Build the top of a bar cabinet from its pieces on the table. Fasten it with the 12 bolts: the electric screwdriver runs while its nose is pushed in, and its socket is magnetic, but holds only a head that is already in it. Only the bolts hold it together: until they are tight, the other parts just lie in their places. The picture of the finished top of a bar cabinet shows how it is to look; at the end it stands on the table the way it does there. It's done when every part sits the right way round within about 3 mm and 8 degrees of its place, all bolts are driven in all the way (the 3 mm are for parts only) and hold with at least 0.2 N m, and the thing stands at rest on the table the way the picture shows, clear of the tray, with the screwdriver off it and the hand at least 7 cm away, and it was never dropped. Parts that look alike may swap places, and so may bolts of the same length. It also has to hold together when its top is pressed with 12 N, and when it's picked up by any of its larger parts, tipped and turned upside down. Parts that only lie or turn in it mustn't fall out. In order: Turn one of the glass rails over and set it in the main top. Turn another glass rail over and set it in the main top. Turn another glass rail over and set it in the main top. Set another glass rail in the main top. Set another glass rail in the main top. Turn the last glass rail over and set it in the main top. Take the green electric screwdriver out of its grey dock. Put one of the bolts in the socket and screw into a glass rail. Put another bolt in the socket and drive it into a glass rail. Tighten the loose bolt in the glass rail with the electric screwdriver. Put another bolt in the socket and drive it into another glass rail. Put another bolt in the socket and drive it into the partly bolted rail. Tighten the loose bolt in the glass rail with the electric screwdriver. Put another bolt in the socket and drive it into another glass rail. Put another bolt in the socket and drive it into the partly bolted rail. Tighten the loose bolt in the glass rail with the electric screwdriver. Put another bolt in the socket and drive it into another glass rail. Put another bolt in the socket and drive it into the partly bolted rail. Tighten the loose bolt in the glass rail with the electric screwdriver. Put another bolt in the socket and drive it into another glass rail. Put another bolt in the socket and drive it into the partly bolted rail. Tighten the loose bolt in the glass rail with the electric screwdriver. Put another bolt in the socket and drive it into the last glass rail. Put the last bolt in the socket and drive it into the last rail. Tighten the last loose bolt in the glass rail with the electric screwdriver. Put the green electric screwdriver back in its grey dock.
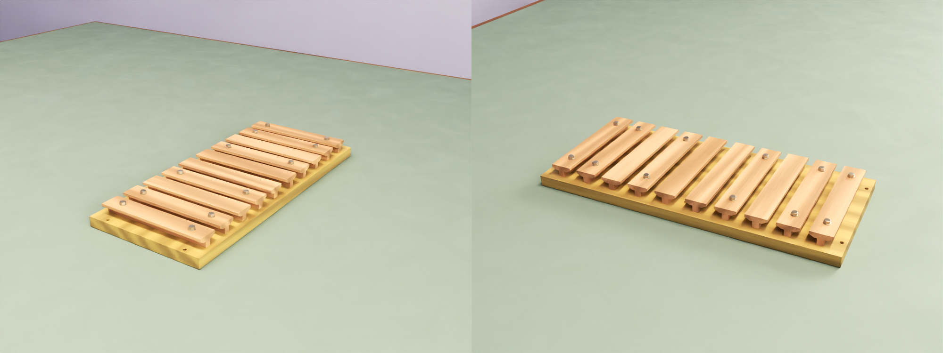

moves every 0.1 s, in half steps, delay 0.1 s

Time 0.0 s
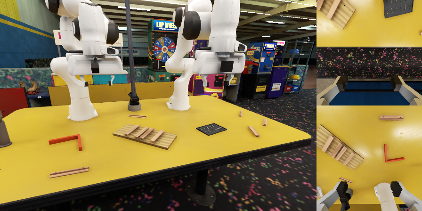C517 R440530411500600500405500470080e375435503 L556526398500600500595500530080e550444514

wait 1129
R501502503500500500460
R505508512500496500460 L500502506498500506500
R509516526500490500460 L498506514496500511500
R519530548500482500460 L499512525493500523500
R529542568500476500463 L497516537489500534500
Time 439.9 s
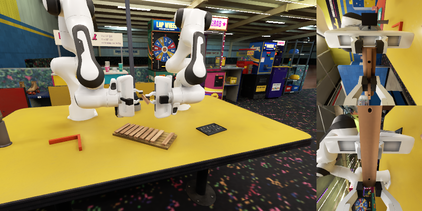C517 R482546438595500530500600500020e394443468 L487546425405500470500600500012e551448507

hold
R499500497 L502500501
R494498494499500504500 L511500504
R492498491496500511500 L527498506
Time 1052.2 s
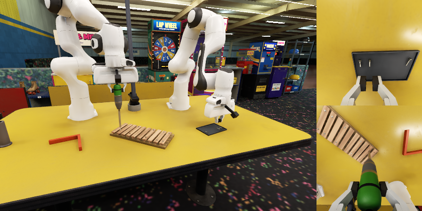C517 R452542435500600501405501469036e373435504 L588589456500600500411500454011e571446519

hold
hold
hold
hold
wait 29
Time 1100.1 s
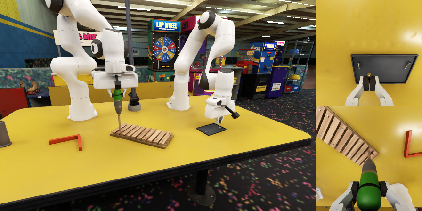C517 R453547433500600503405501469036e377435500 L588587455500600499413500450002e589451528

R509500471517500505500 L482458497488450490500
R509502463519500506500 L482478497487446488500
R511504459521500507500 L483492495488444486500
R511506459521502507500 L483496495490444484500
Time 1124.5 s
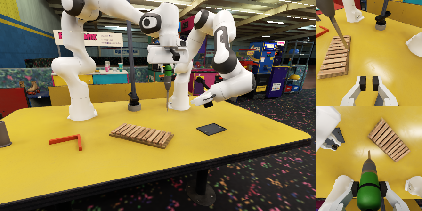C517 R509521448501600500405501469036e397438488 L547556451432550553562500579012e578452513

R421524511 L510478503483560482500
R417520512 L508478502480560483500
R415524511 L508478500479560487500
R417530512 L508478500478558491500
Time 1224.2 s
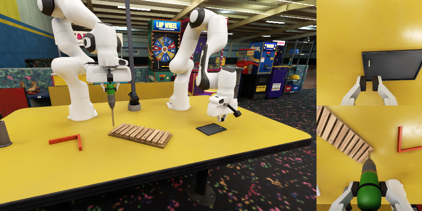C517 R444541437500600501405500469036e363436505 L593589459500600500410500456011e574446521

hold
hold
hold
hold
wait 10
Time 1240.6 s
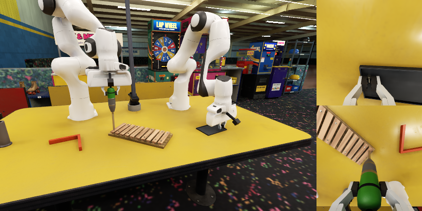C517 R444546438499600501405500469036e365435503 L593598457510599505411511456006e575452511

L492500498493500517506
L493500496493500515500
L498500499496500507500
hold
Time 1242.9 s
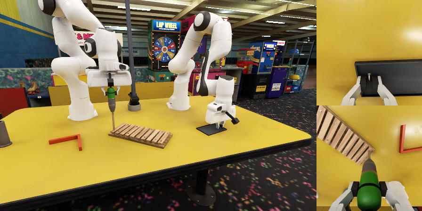C517 R444546438499600501405500469036e365435503 L591599458500600500410500456010e579452514

L500500500500500500497
hold
hold
hold
hold
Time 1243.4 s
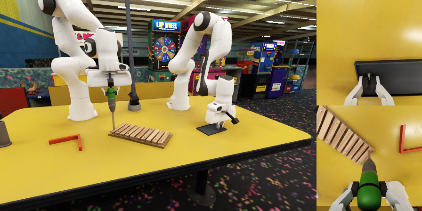C517 R444546438499600501405500469036e365435503 L591599458500600500410500456004e579452514

hold
L501500498
L504500495
L504500495
L501502496
L501502496
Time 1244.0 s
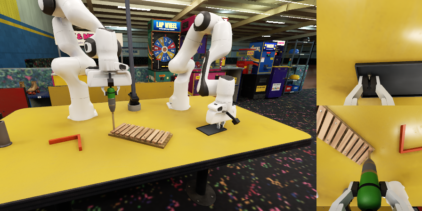C517 R444546438499600501405500469036e365435503 L592599457500600500410500456004e580452514

L501502496
hold
hold
hold
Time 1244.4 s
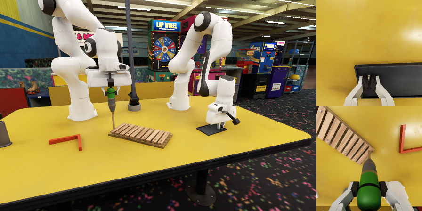C517 R444546438499600501405500469036e365435503 L592599457500600500410500456004e580453513

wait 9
L500500500500500500495
hold
hold
hold
hold
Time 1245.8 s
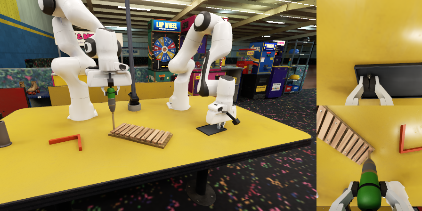C517 R444546438499600501405500469036e365435503 L592599457500600500410500456002e580453513

L500488500
L500472500
L500444500498498499500
L498422499498494499500
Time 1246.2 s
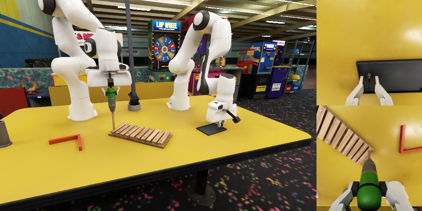C517 R444546438499600501405500469036e365435503 L592593457500600500411500455002e577449518

L492420498495478496500
L484438499490458493500
L478464497486446490500
R500498500 L478482495487444488500
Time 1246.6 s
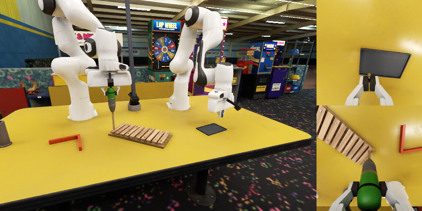C517 R444546438499600501405500470036e365435503 L589580457505600494423500437002e568442526

L481494494490446486500e471496493
L483496495490450486500
L483496495491452487500
L482496497493452487500
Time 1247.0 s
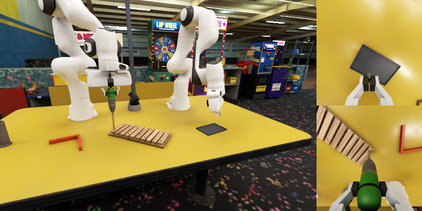C517 R444546438500600501405500469036e365435503 L585578455520598491457500410002e560440526

L480496498496450486500
L480496498497448482500
L480494498498444480500
L477494499500442481500
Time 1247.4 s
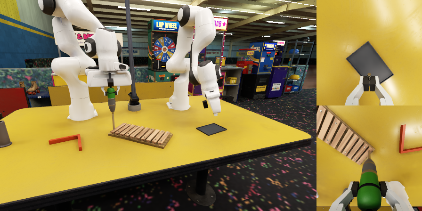C517 R444546437500600501405500469036e365435503 L581578455532595497490500401002e557440525

L477492501502442482500
L477494499504442480500
L475496499506442481500
L475496499510442482500
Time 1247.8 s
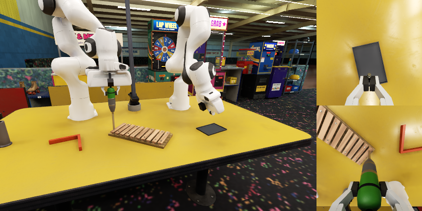C517 R444546438500600501405500469036e365435503 L576576455543589517539499408002e553441522

L478496497511444485500
L478496497513444485500
L475496499513442485500e491522455
L473494498514442488500
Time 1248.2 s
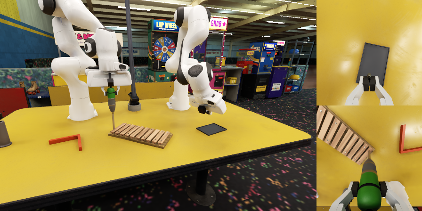C517 R444546438500600501405500469036e365435503 L571575455540582542574499432002e551444513

L477494499516442488500
L477492499518442491500
L475492499519442493500
L474492496520442496500
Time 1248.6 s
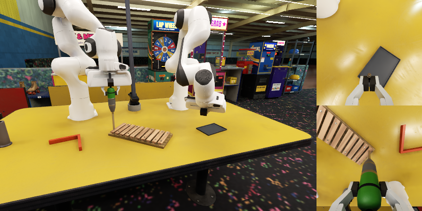C517 R444546438500600501405500469036e365435503 L566574455525574562593499464002e551448507

L473494498521442498500
L473496500521440500500
L473496500518440502500
L473494498519440506500
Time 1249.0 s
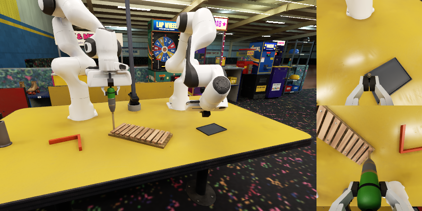C517 R444546438500600501405500469036e365435503 L560572454491562578599499512002e555456498

L474494496519440508500
L475496494519440508500
L473496494516440509500
L473494494515440513500
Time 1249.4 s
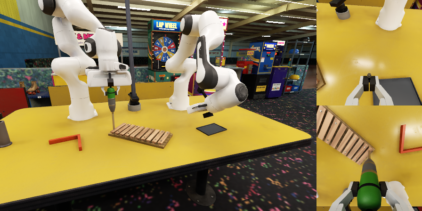C517 R444546437500600501405500469036e365435503 L554571453459552575588499548002e559458496

L475492494514440515500
L477494493512440514500
L477494493510440516500
L477492493507438517500
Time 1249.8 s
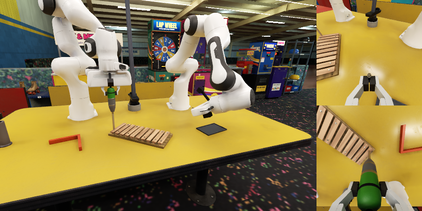C517 R444546437500600501405500469036e365435503 L548569452426540555560499580002e564459497

L478492491507438517500
L478494489505438518500
L478496489503440518500
L480496492501440517500
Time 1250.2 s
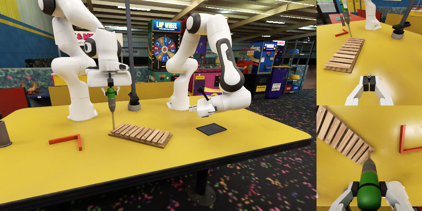C517 R444546437500600501405500469036e365435503 L543568450405526519520500598002e568456502

L478494491499440518500
L471496491497444518500
L466498489498452514500
L465498491500472506500
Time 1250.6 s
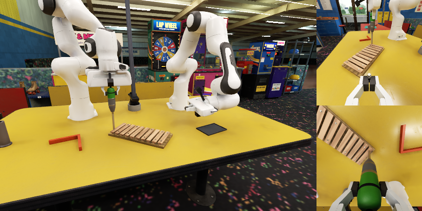C517 R444546437500600501405500470036e365435503 L537567447403513479479500598002e568452506

L470500495499488502500
L482500499
hold
hold
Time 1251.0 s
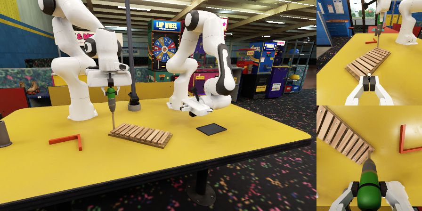C517 R444546438499600501405500469036e365435503 L531566446405511470470500595002e566451507

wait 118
R500500500
R499504502
R499508502
R499510502
R499510502
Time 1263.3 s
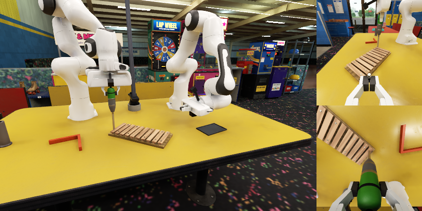C517 R444547438499600500405500469036e365435503 L531566446405511470470500595002e566451507

hold
R499508502
R500508500
hold
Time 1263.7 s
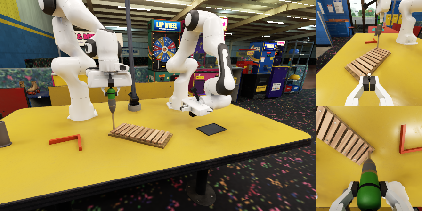C517 R444547438499600500405499469036e366435503 L531566446405511470470500595002e566451507

hold
R499508502
hold
hold
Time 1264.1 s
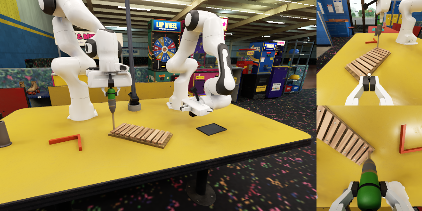C517 R444547438499600501405499469036e366435502 L531566446405511470470500595002e566451507

hold
R497508501
hold
R499508502
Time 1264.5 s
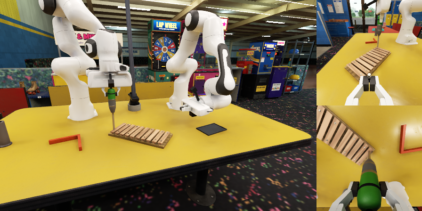C517 R444547438499600500405499469036e366435502 L531566446405511470470500595002e566451507

hold
hold
hold
hold
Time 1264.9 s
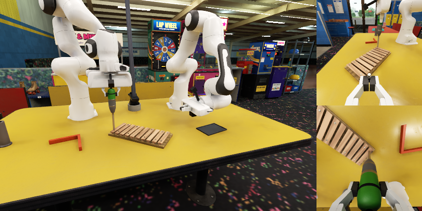C517 R444547438499600500405499469036e366435502 L531566446405511470470500595002e566451507

hold
R499508502
hold
hold
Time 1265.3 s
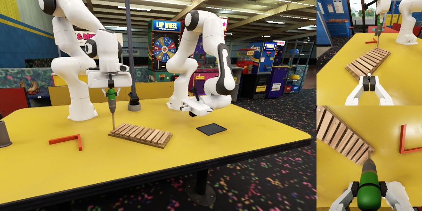C517 R444547438499600500405499469036e366435502 L531566446405511470470500595002e566451507

R497508501
hold
hold
hold
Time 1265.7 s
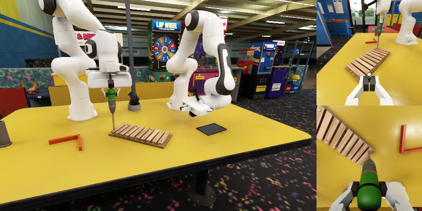C517 R444548438499600500405499469036e366435502 L531566446405511470470500595002e566451507

hold
R498510499
hold
R497508501
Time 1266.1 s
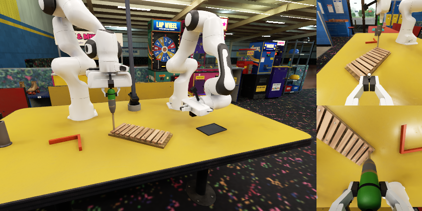C517 R444548438499600501405500469036e366435502 L531566446405511470470500595002e566451507

R499508504
hold
hold
R499508502
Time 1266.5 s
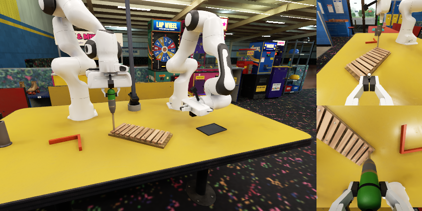C517 R444548438499600500405500469036e366435502 L531566446405511470470500595002e566451507

hold
R500508500
R500506500
R500502500
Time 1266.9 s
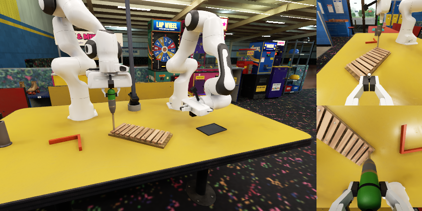C517 R444548438499600500405499469036e366435502 L531566446405511470470500595002e566451507

R499498502
R497496501
hold
hold
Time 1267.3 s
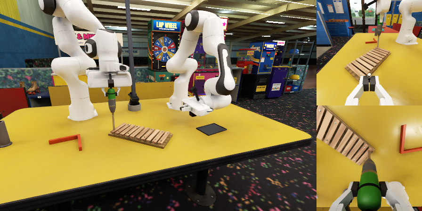C517 R444547438500600500405500469036e366435503 L531566446405511470470500595002e566451507

hold
hold
hold
hold
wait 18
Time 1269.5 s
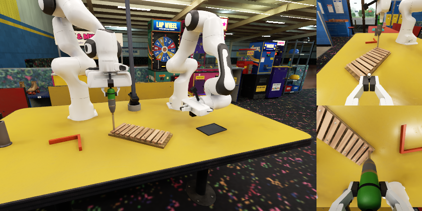C517 R444547438500600500405500469036e366435503 L531566446405511470470500595002e566451507

hold
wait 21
R501500496504500501500
R504500489508500502500
R506502481513500504500
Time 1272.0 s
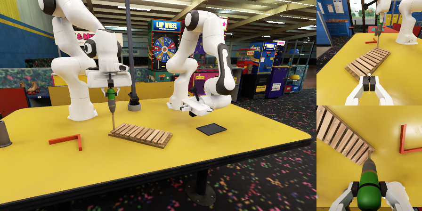C517 R444547437499600502405500469036e367435501 L531566446405511470470500595002e566451507

R509502471517500505500
R511504464523500507500
R514506456527500508500
R516508455529500509500
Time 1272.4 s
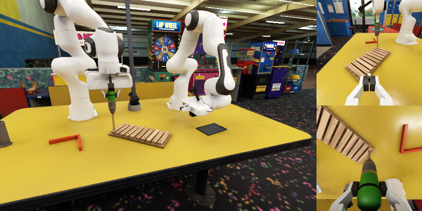C517 R446548431495599516405500469036e377435492 L531566446405511470470500595002e566451507

R516510455527500508500
R514512454527502508500
R514514454527502508500
R513504458523500507500
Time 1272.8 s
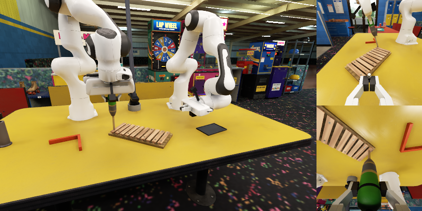C517 R449550422489593535405500469036e389437482 L531566446405511470470500595002e566451507

R512482468515500505500
R521464486506500502500
R540458506496500499500
R560458523489500496500
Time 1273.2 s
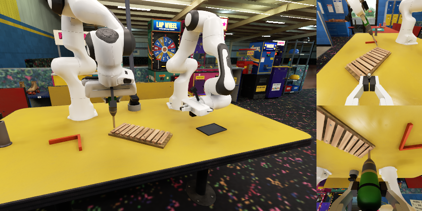C517 R453546416486588545405500470036e396441475 L531566446405511470470500595002e566451507

R577456530485500495500
R585450530483500495500
R587444531483498495500
R584442532483498493500
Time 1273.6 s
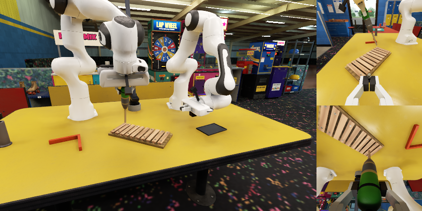C517 R467538421488592536405500470036e395440479 L531566446405511470470500595002e566451507

R584440532483500493500
R584444532483500493500
R582448527483500495500
R582454527483500495500
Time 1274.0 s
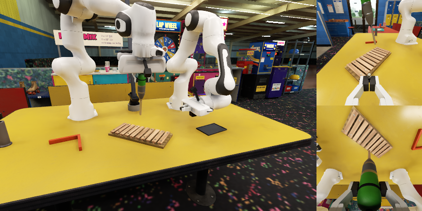C517 R487525429493597522405500469036e397439483 L531566446405511470470500595002e566451507

R583452530483500493500
R586450535483498493500
R588450534483498493500
R590456534485500493500
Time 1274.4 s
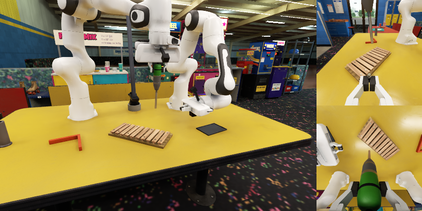C517 R505515435496599510405500469036e402441484 L531566446405511470470500595002e566451507

R592462533487500496500
R592474533489500496500e558528501
R591492532
R573506527
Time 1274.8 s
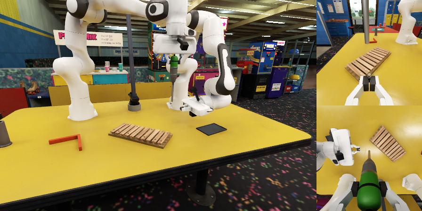C517 R522508441499600502405499470036e411445484 L531566446405511470470500595002e566451507

R543516516
R519514506
R504508499
hold
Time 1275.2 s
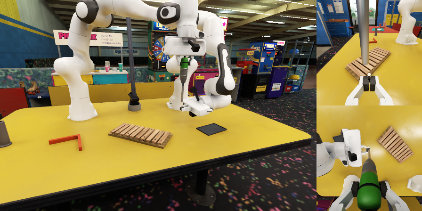C517 R533511445499600501405500470036e419450483 L531566446405511470470500595002e566451507

hold
hold
hold
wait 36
L500500500500500500505
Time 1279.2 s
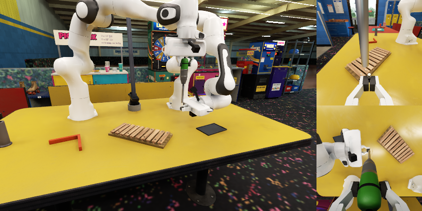C517 R533511445500600501405500470036e419450483 L531566446405511470470500595002e566451507

hold
hold
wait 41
R499504502
R497510503
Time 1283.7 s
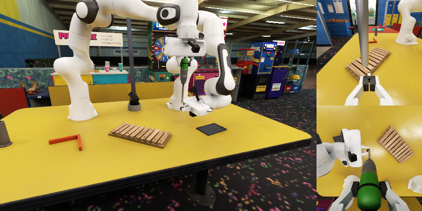C517 R533511445500600501405500470036e419449483 L531566446405511470470500595002e566451507

R496518505
R498522506
R500520506
R499512504
